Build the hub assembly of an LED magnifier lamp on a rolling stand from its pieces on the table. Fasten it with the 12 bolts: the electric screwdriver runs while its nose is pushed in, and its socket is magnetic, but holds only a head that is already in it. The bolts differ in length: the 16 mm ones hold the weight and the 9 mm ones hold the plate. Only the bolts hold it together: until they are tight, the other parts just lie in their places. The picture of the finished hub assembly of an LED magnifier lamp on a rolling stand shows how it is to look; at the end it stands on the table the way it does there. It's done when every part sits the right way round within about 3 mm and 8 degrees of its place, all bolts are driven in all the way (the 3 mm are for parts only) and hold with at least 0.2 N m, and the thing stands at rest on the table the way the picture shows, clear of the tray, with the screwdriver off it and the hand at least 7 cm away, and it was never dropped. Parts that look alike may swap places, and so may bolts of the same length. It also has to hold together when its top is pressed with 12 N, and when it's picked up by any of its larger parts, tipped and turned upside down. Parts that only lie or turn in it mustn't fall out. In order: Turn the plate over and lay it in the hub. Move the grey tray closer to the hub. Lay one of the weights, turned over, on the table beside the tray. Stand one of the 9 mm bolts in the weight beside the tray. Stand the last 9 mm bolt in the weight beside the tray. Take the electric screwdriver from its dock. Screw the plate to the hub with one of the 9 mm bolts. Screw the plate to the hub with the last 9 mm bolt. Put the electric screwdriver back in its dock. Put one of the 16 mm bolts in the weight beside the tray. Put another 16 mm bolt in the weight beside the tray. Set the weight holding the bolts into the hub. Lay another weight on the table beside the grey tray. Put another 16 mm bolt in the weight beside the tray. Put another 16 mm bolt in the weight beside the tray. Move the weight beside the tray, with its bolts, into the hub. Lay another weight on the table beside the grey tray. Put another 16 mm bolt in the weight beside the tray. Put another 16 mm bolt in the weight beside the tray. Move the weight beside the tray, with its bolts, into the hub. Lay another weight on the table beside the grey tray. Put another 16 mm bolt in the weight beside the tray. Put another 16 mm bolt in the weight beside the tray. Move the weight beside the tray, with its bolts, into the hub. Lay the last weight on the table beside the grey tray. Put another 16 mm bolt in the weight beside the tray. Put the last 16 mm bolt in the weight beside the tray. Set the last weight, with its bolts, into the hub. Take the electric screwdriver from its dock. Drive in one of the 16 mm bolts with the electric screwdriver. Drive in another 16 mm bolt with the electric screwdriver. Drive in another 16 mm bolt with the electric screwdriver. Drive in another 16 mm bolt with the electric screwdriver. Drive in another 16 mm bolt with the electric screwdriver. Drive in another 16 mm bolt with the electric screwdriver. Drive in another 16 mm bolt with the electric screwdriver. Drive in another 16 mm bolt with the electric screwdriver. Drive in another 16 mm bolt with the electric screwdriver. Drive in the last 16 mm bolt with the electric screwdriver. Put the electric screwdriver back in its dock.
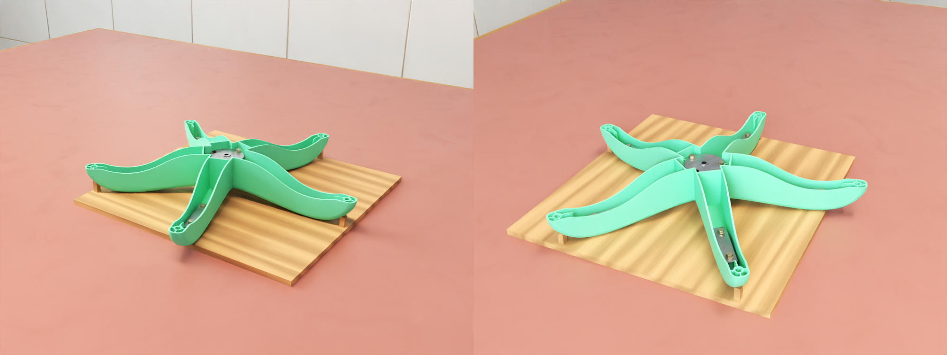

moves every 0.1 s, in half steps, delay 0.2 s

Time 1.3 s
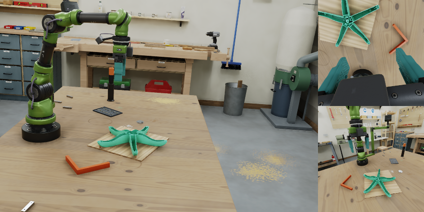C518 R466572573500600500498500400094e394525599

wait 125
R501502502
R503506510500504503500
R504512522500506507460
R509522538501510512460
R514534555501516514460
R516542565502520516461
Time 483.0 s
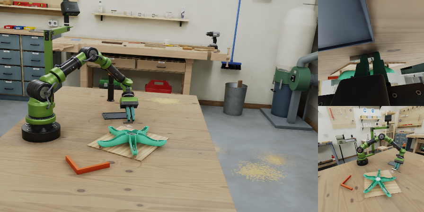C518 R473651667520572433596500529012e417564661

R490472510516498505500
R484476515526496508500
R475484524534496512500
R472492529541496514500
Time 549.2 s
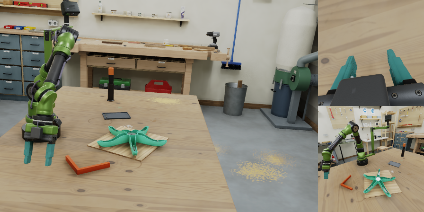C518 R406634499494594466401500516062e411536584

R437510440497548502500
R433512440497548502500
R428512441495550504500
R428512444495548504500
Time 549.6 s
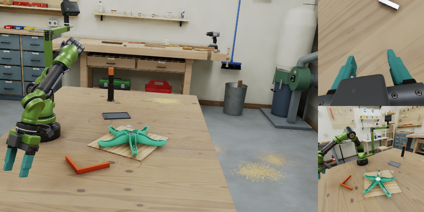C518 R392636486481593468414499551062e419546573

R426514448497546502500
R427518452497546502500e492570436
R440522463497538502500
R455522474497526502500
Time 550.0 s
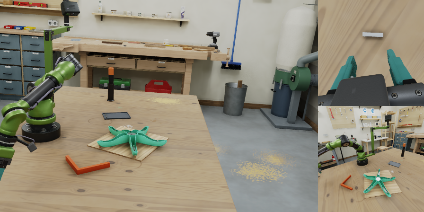C518 R375639473468592476439499579062e420560558

R471518484498516501500
R487512492498506501500
R498506497
R502502499500500500500
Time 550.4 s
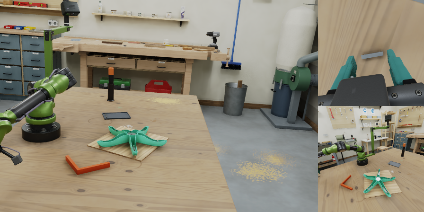C518 R367644468463591481455500589062e417571549

hold
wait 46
R501504502502500496500
R502512503506500491500
R502520503510498483500
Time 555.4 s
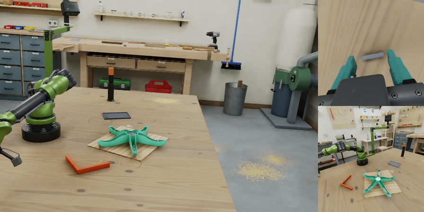C518 R367644468462591481455500589062e417572549

R504530505514498475500
R504532505512498476500
R504526502506498485500
R503518500502500493500
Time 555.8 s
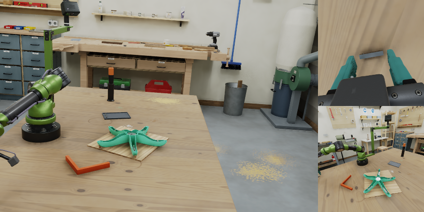C518 R367650469477597489454499589062e409571544

R501512502
R500506500
R500504500
hold
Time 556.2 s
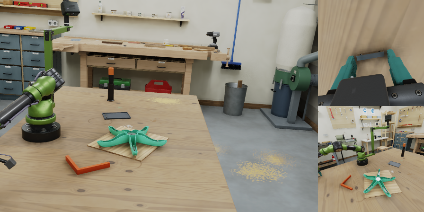C518 R368653469481598490453500588062e407572543

hold
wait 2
R498500501500500500460
R498500501500500500460
R500500500500500500460
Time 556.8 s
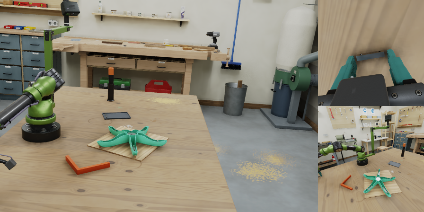C518 R368653469481598490453500588062e407572543

hold
R499502498500500500460
R499502498500500500490
R500502500500500500490
R500502500500500500490
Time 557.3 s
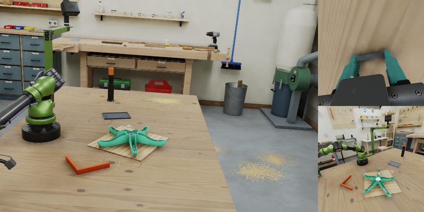C518 R368653469481598490453500588051e407572543

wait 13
R500500500
R500496500
R500488500
R504474502
R512462506500498500500
R526458518502496496500
R543458530504494495500
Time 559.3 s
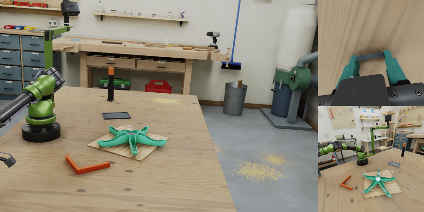C518 R369649470481598490453500588051e408569544

R558462541504492495500
R567466550505490494500
R569472556507490492500
R567476560507490492500
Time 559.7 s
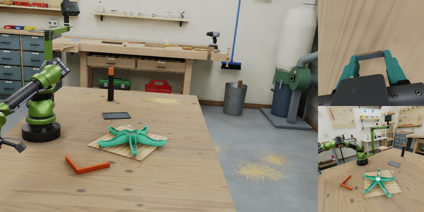C518 R377641476485598491449500586051e411562551

R565478564506488491500
R565478566506488491500
R563480568508488491500e513466558
R564480569508488491500
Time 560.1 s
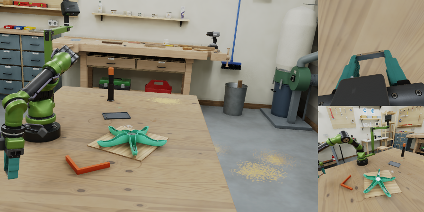C518 R392636489492599494442500581051e416552563

R568478567508488491500
R572478563510486490500
R578480557512484489500
R582480549510484490500
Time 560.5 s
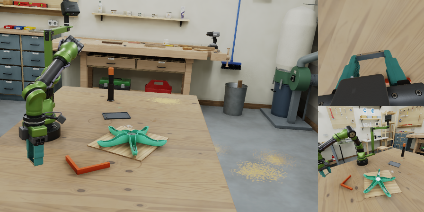C518 R407631504499600498435500576051e418544576

R582482546511484492500
R583484548513484490500
R578484551513484490500
R576484555512484489500
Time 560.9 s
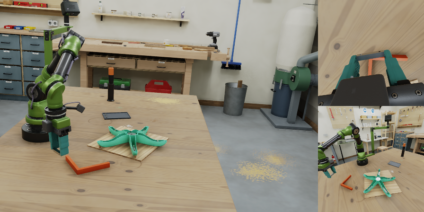C518 R424627516506600507426500567051e417540583

R573486558510484490500
R568490561511484492500
R566492565514484492500
R564492569514484492500
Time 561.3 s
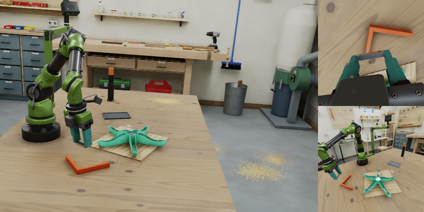C518 R441623528512598517418500557051e417538588

R561494572512482493500
R555496574512482493500e507500522
R550496577514484492500
R549498578515484494500
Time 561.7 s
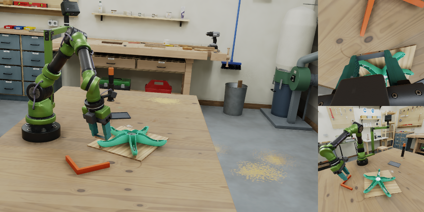C518 R456622543514595528411500546051e418537592

R546498581514484495500
R542500583514484495500
R538502584514484495500
R534502585515484496500
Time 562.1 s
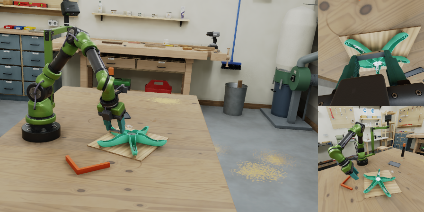C518 R467621560514591539406500534051e419537597

R529504588515484496500
R524508589515484496500
R521508592515484496500
R516510591513484498500
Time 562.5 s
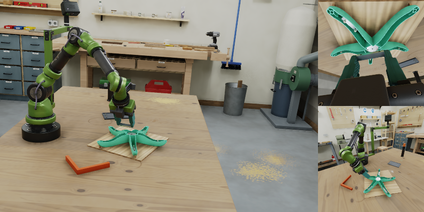C518 R475622582511585552402500521051e420538602

R511512592514484499500e511506524
R507512592516484498500
R502514593514484499500
R497516592514484499500
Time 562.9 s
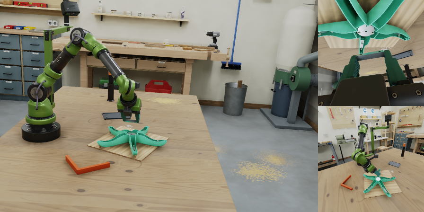C518 R478624600506579561401500510051e421539605

R492518593514484499500
R488518591516484501500
R483522590516484501500
R480524593516484501500
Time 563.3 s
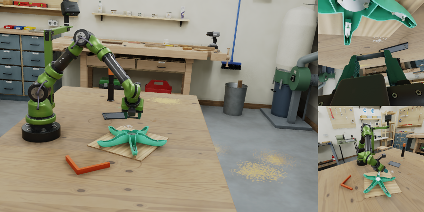C518 R478628621498572569400500497051e423540610

R477526590514484502500
R472528586514484502500e516520531
R472530583514484502500
R477534580512486503500
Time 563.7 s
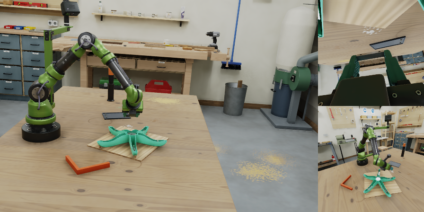C518 R473633642488564576401500485051e426543614

R487538572510488503500
R494540562508490501500
R500540543506494501500
R502538526503498500500
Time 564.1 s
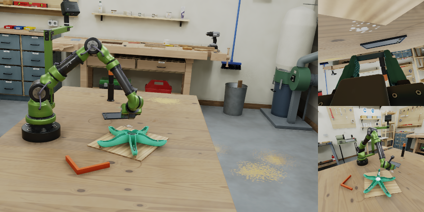C518 R469641659478556580404500474051e431550621

R501530512
R501522502
R502512499500500500500
R500506500
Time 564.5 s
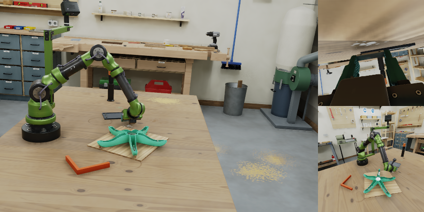C518 R468649666475553581404500471051e436556624

hold
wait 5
R500500500500500500514
R500500500500500500512
hold
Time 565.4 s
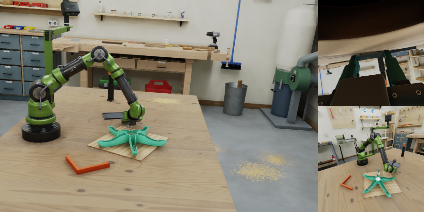C518 R469651666475553581404500471051e437558624

hold
hold
hold
hold
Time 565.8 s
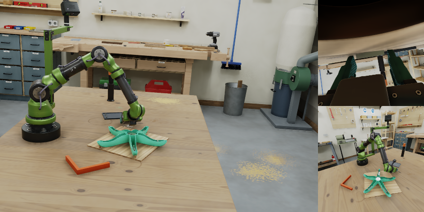C518 R469651666475553581404500471063e437558624

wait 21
R500496500
R500490500
R497482500499496498500
R496476501496492498460
R491474502492484496460
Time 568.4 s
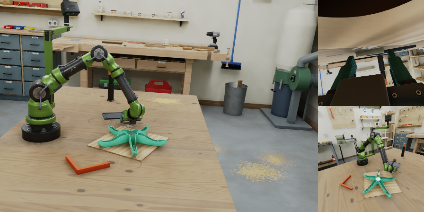C518 R469649666475553581405500470063e436557624

R487478502485474494460
R481486502483466490500
R480494503480460487500
R480498503480456483464
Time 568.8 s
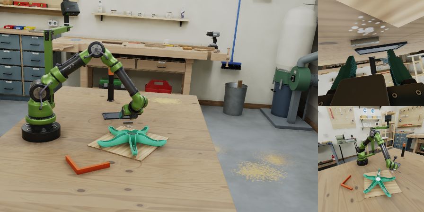C518 R466644666466561571410501456056e433553625

R481498502481454482500
R481498502483454480500
R481498502484456479500
R483500500488456477500
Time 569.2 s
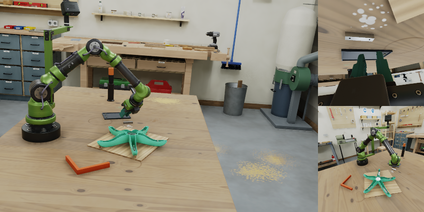C518 R462644667454575547430503428022e429551631

R484500502489454476500
R485500504491454474500e465482526
R487498502492456473500
R488498504495456474500
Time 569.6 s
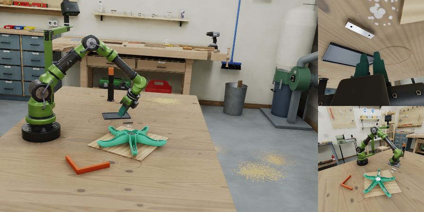C518 R458643667457587524460505408013e424548636

R489498506498454474500
R489498506502454473500
R488498507504454475500
R489498508506456475500
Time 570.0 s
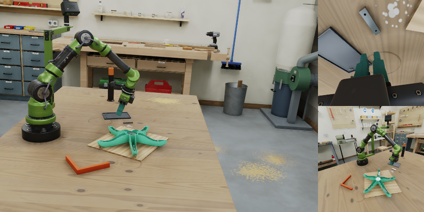C518 R456643668471595509496508400013e416543639

R490500510508458477500
R488500511509458478500
R488498511510456477500
R490496510513458478500
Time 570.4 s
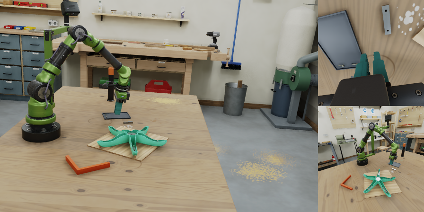C518 R453643670487599506531510405013e409537637

R488496511516458481500
R488498514517458482500
R486500515518458484500
R485498514519458486500
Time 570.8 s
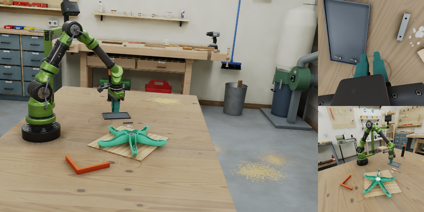C518 R451642673499599515562512422013e404533633

R487498512520458487500
R485498514522456489500
R484498515522456489500
R482498513523456490500
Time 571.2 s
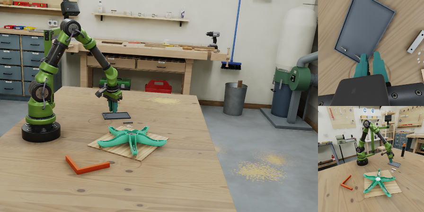C518 R447642676503595530585514448013e404531626

R481498514524456495500
R480498513523456498500
R480500513523456498500e537516470
R480502513524458499500
